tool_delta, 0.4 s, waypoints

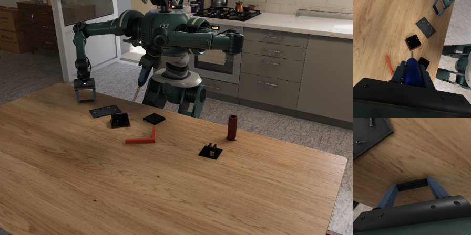R -505 773 1764, 0 100 0, -97 0 -22, 77. L -145 511 1421, -38 89 26, 43 -8 90, 35. Base. Camera 1551, 0 45 89, 100 0 0

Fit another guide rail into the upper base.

R524486464500500470490 L500500500500500500465 B500500500
